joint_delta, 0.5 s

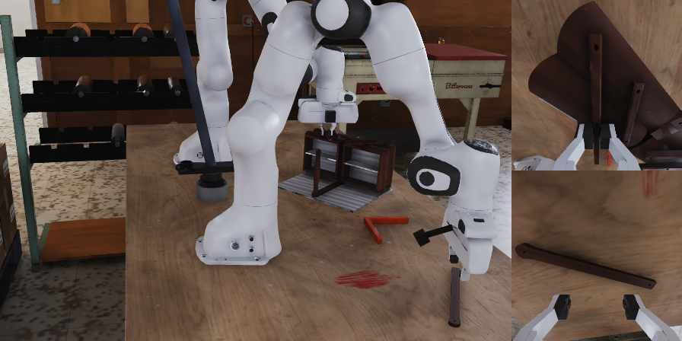R joints -28 20 -8 137 7 24 -27, 461 -657 75, 0 0 -100, 26 97 0, 60. L joints -2 -4 41 149 4 33 -64, 408 87 177, 1 -1 -100, 99 -16 1, 8. Camera -231 -1581 674, 22 91 -34, 98 -22 3

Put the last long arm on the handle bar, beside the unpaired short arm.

R501500499500499500501500 L499507501501492494505492
